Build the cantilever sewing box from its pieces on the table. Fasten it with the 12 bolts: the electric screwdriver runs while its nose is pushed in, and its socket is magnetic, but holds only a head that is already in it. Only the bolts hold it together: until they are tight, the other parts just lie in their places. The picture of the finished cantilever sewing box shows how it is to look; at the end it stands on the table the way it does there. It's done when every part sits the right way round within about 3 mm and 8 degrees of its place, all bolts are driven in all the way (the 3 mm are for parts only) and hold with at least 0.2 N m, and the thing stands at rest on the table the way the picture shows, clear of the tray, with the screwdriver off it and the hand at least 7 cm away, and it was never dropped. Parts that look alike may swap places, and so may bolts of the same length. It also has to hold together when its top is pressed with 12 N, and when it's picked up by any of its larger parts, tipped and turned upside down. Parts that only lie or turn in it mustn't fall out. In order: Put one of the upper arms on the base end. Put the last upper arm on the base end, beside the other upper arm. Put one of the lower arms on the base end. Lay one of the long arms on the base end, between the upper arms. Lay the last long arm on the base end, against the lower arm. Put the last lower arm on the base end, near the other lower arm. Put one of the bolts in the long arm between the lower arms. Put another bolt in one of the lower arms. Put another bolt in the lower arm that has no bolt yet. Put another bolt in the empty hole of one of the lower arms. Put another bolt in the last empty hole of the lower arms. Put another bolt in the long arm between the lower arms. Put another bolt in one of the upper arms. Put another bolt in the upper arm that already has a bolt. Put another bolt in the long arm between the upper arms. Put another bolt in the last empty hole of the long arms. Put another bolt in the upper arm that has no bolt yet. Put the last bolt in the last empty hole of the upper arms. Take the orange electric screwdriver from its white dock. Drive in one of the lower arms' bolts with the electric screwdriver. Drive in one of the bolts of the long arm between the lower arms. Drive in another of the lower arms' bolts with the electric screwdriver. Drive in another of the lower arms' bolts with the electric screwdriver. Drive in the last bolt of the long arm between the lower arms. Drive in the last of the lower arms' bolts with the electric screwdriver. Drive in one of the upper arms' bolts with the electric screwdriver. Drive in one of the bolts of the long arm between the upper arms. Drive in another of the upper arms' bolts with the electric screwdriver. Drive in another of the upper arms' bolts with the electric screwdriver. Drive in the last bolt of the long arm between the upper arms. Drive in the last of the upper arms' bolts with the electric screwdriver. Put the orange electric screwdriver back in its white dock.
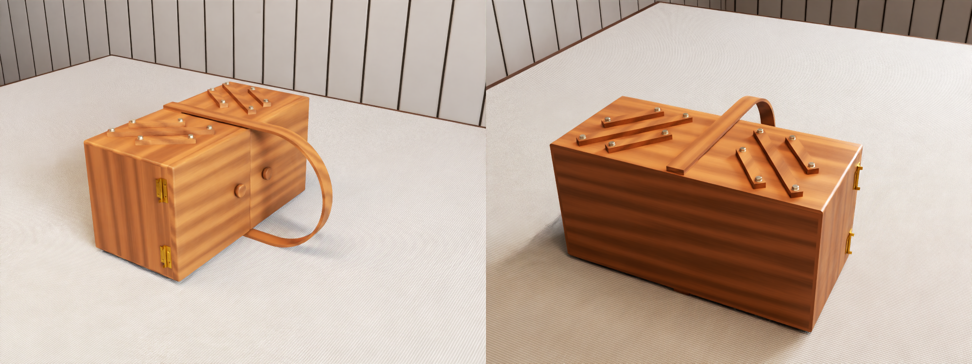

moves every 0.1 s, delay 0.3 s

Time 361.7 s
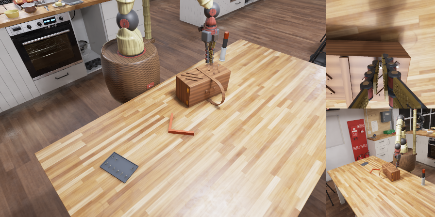C542 R565658538505599491581501558006e491513555

R498500500
R498501500
hold
R499501500
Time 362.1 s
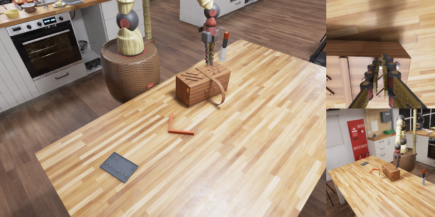C542 R565659538504599491581502558006e492513555

hold
hold
hold
hold
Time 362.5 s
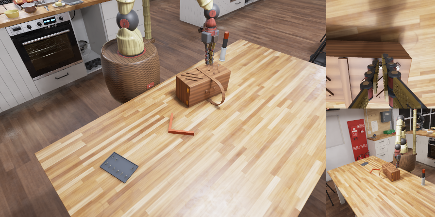C542 R565660538505599491581501558006e492514555

hold
hold
R499499500500500499514
R499499500500500499507
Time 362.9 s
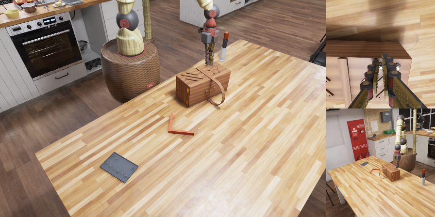C542 R565660537505599491581501558006e492514555

hold
hold
hold
R498498500
